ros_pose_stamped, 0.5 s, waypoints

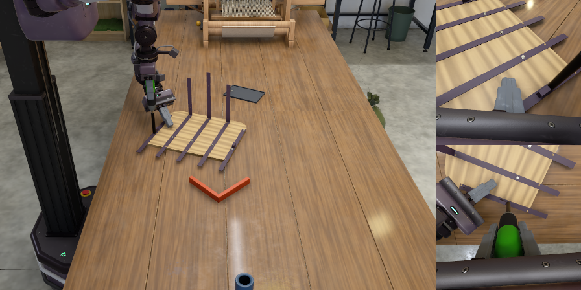R 312 -78 930, 0 -2 -100, 9 -100 2, 30. L 362 -35 785, 43 -66 -61, -84 -55 0, 0. Base. Camera 535 -1432 1655, 0 82 -57, 100 0 0
right_pose: {position: {x: 0.3122, y: -0.0776, z: 0.9301}, orientation: {x: 0.999, y: 0.046, z: 0.000, w: 0.008}}
right_gripper: {position: 0.0296}
left_pose: {position: {x: 0.3623, y: -0.0347, z: 0.7846}, orientation: {x: 0.791, y: -0.427, z: 0.386, w: 0.210}}
left_gripper: {position: 0.0000}
base: {forward: 0.0000, left: 0.0000, turn_left: 0.000}

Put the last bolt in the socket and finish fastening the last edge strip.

right_pose: {position: {x: 0.3126, y: -0.0772, z: 0.9900}, orientation: {x: 0.999, y: 0.045, z: -0.001, w: 0.006}}
right_gripper: {position: 0.0000}
left_pose: {position: {x: 0.3626, y: -0.0347, z: 0.7838}, orientation: {x: 0.791, y: -0.427, z: 0.385, w: 0.209}}
base: {forward: 0.0001, left: 0.0000, turn_left: 0.000}
